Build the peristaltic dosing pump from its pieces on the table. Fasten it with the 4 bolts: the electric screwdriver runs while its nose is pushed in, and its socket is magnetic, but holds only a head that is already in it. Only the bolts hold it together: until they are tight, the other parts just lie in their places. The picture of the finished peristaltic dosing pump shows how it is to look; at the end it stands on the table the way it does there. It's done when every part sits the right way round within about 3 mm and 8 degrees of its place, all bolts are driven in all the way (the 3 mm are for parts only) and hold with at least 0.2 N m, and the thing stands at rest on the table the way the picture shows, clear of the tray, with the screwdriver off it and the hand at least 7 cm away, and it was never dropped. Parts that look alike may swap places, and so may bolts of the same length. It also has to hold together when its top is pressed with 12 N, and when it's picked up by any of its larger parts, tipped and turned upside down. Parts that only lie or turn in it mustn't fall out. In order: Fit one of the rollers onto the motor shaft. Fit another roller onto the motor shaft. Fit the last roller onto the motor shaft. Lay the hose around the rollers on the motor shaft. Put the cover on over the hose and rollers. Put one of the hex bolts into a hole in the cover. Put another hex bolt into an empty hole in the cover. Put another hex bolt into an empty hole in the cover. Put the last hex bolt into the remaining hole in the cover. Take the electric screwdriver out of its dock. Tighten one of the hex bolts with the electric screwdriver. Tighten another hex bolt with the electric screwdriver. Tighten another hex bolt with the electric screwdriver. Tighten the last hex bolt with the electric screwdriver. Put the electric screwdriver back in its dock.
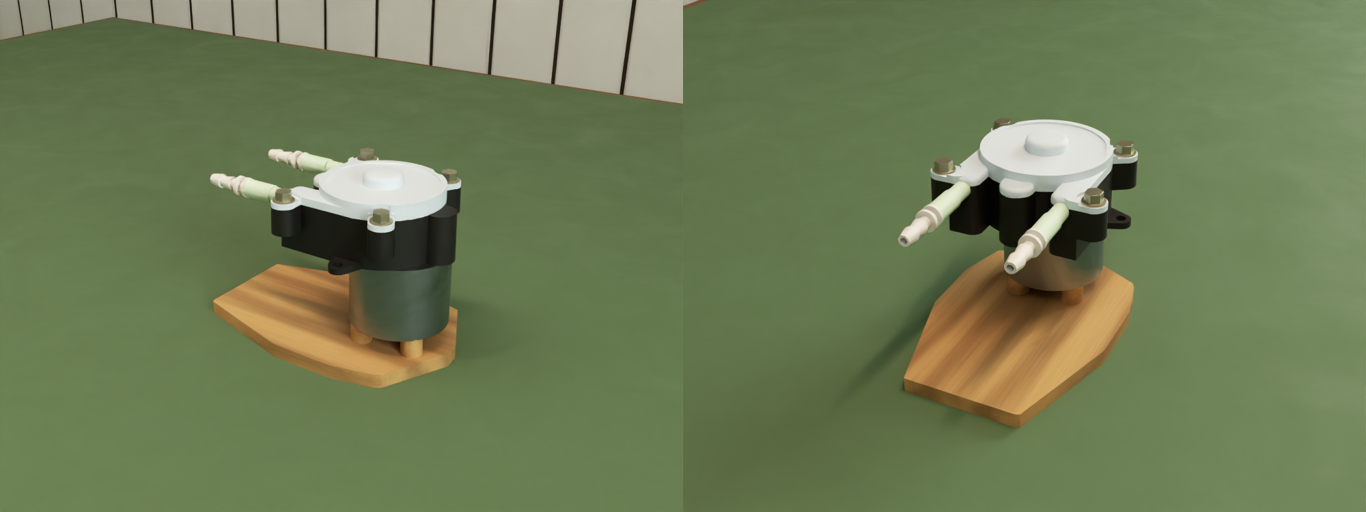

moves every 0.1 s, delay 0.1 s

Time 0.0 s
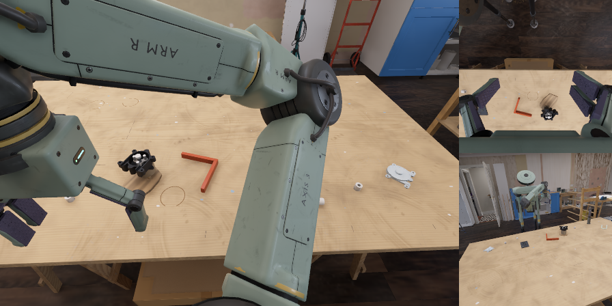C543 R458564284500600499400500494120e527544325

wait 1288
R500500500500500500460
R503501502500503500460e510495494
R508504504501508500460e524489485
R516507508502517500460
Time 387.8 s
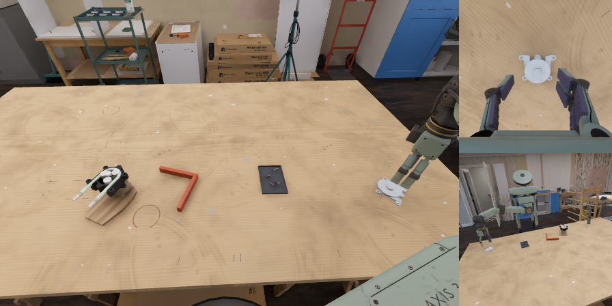C543 R625619358500600500433500426078e584559277

R496515503
R496517502
R497516501500499500500
R499512500
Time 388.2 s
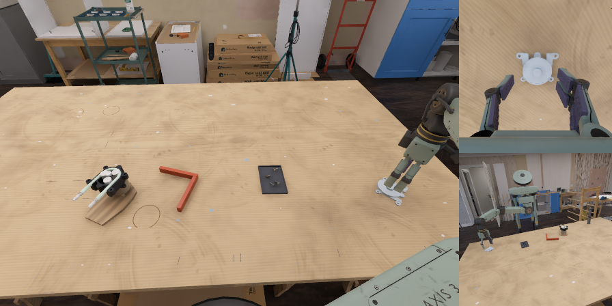C543 R623625359500600500433500426078e585562277

R500506500
R500502500
hold
hold
hold
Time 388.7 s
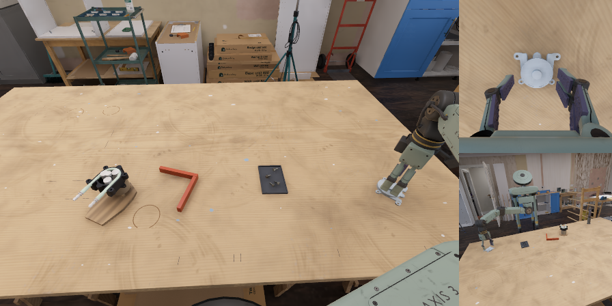C543 R623628359500600500434500425078e585563277

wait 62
R500501500
R500503499
R500505498500501500500
R500507498
R499508498
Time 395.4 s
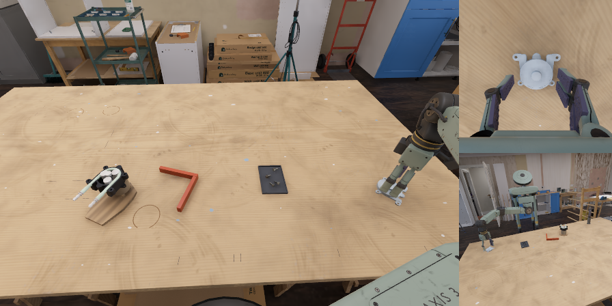C543 R623630358500600500433500426078e585564276

R499509499
R500508500
R500505501
R500503500
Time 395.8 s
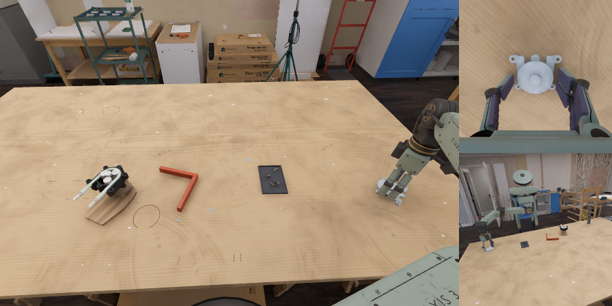C543 R623633358499600500433500426078e586566276

R500501500
R500500500500500500478
hold
hold
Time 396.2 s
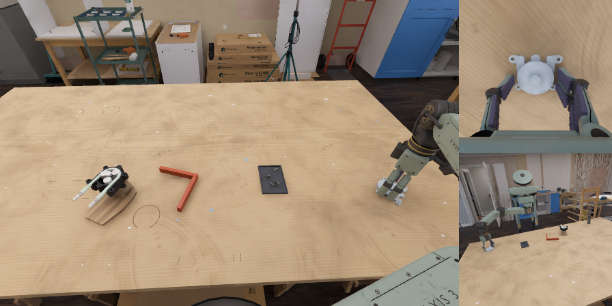C543 R623634358499600500433500426073e586566276

hold
hold
hold
hold
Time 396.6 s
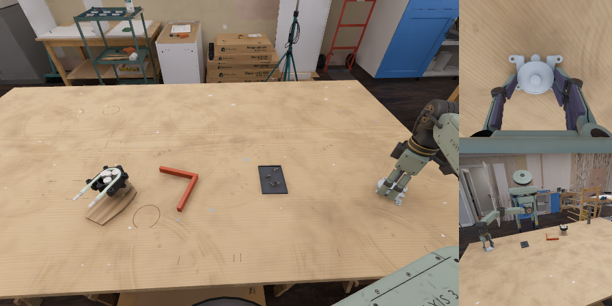C543 R623634358499600500433500426066e586566276

hold
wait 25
R500499500
R500496500
R498492499500499500500
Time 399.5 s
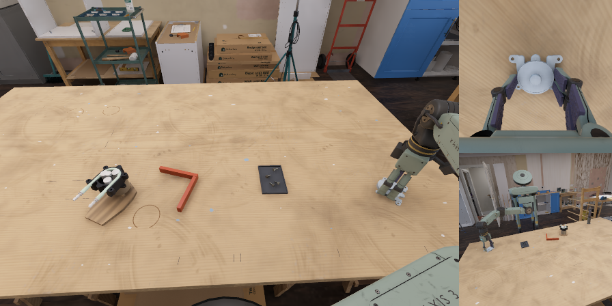C543 R623633358499600500433500426065e586566276

R493488500500495500500
R485486500500489500500
R474486500500481500500
R464488500500474500500
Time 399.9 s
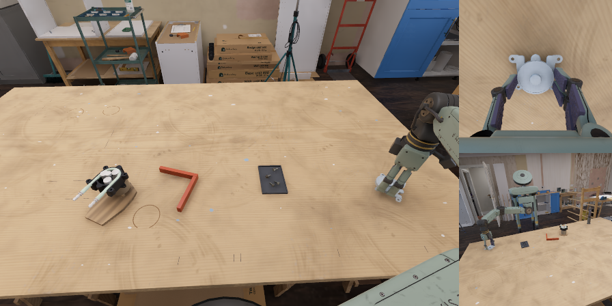C543 R618628358500600500442500418065e586563274

R455491500500467501500
R449494500500463501500
R447494500500462501500
R447493500499462501500
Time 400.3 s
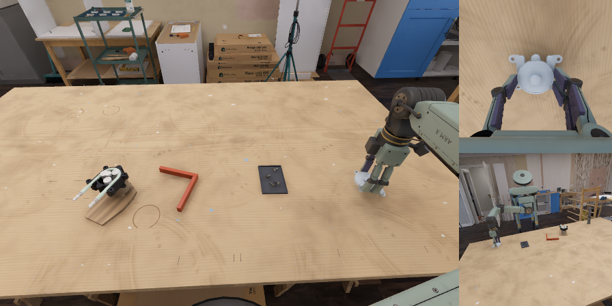C543 R596624358500600501495501400065e587557267

R448493501499462501500
R447493503500462501500
R447492502500462501500
R449492501499463501500
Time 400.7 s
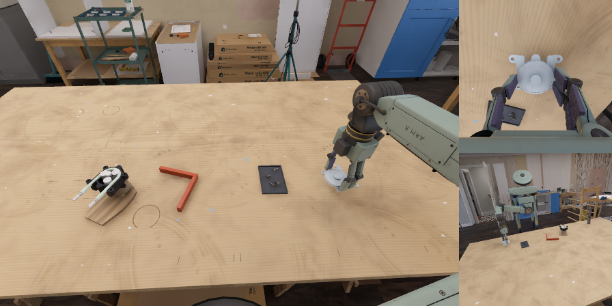C543 R573621358500600501549500413065e586555268

R450493500499463501500
R449494500500462500500
R448495500500462500500
R447496500500463501500e495505519
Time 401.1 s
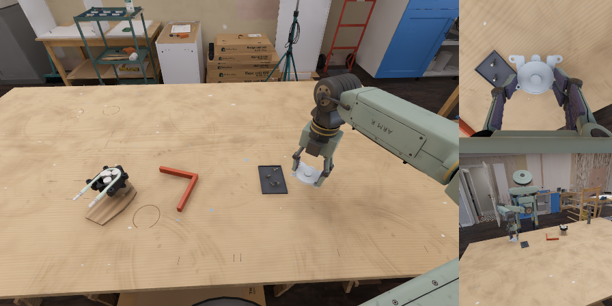C543 R554618357500600500585500447065e585554271

R446495501500463501500
R446494500500463501500
R448493499499463500500
R447493499499462500500
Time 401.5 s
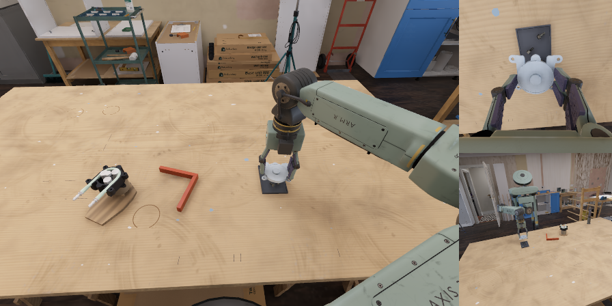C543 R531616357500600500600500500065e582555280

R448493500500463501500
R447493500500463501500
R447494500500462501500
R447494501500462500500
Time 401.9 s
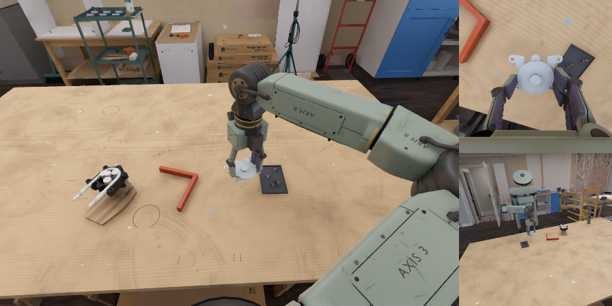C543 R508613356500600500585500553065e575555293

R447494501500463500500
R446493501500463500500
R449494500500463501500
R449494500500462501500
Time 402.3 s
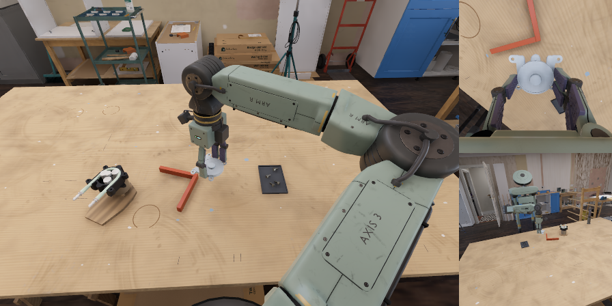C543 R485610356500600500543500590065e564556307

R450494500500463501500
R447493500500462500500
R449493501500463500500
R449493501500462501500
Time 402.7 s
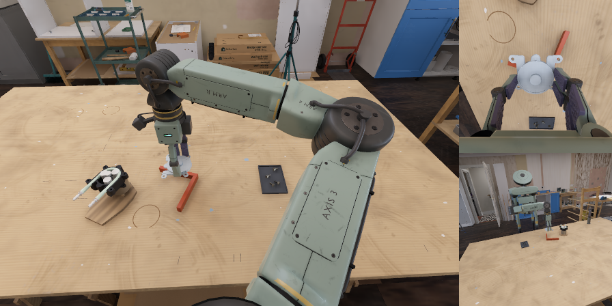C543 R461607356500600499481501598065e544557323

R448492501501463501500
R448492500501463501500
R448492500501462500500
R452494500500464500500
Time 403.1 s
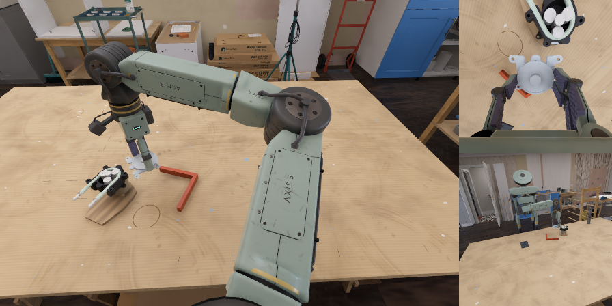C543 R438604356500600499431500573065e524557331

R456497500500468500500
R464501500501474501500
R473506499501481501500
R484508499500489501500
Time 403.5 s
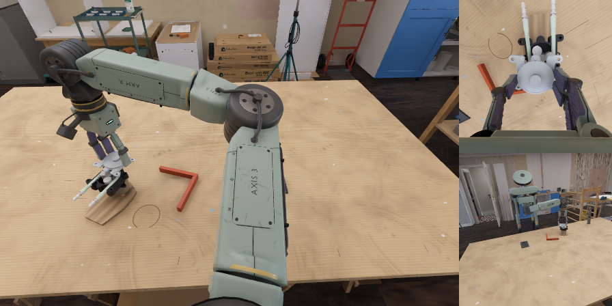C543 R424603356500600499410500543065e511558333

R492508500
R498507500
R501504500501500500500
R501501500
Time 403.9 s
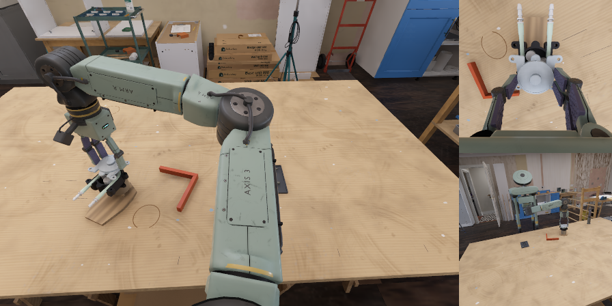C543 R420607355499600499407500536065e507560334

R500500500500500500500
hold
R500500500
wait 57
R500500499499500500500
R499501497497500501500
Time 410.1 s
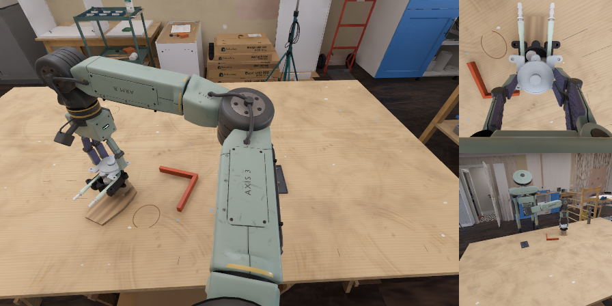C543 R420607355499600499407500536065e507560334

R497502494495500502500
R496503492494500503500
R497502492494500503500
R498501494495500502500
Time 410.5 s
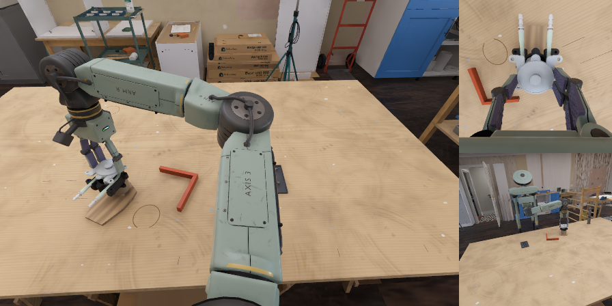C543 R419608352496600491407499536065e508563335

R498501497496500501500
R499501499
hold
hold
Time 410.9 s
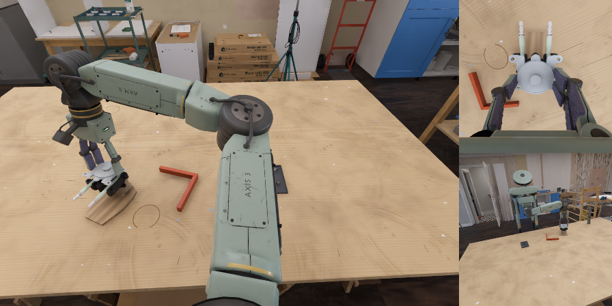C543 R419608351495599488407500536065e507564335

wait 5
R500502499
R500504499
R500505499
R500505500501500500500
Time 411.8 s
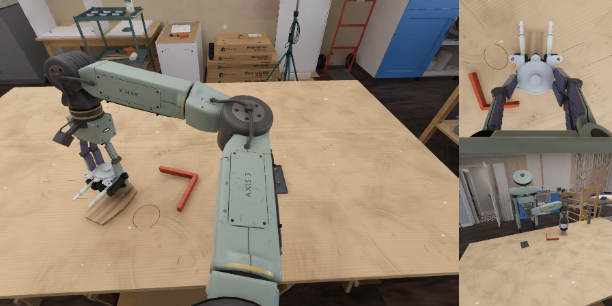C543 R419609351495599488407500536065e508565335

R500504500
R500503500
R499502499
R499501498
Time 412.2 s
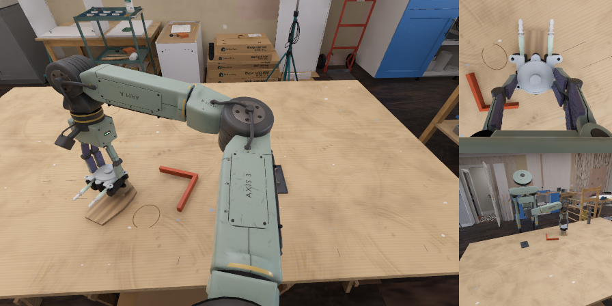C543 R419611351495599489407500536065e508565335

R499501497501500499500
R499501498502500499500
R499501499504500498500
R500501499505500498500
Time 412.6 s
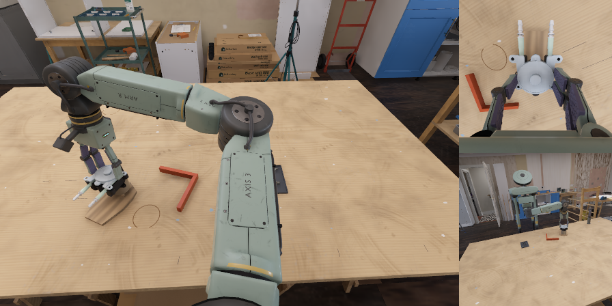C543 R419611350496599490407500537065e508565335

R500502499506500498500
R501502500505500498500
R501503500
R500502499501500499500
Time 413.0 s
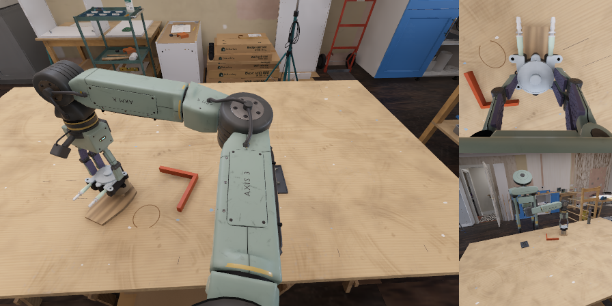C543 R419612350499600499407499536065e507562335

hold
hold
R501502500
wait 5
R501502500499500500514
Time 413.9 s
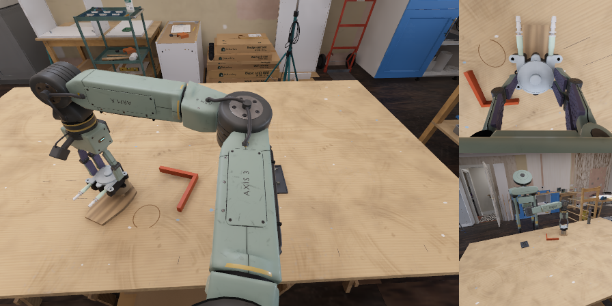C543 R418612350500600500407500537065e507562335

R501502500499500500510
hold
hold
hold
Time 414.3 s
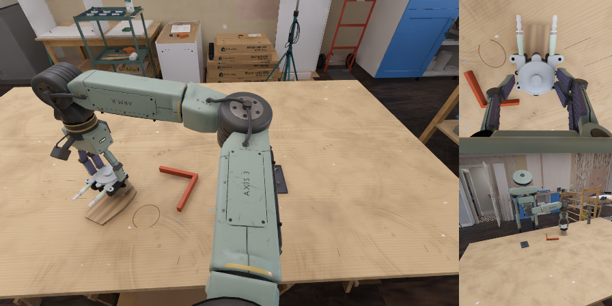C543 R419612350500600499407500536076e507563335

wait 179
R500499500
R500496500
R501491500
R504487501
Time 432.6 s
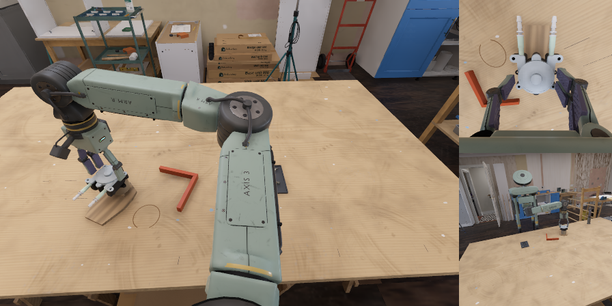C543 R419611350500600499407500536076e507562335

R511485502
R522485503
R532487504500500500474
R543492505
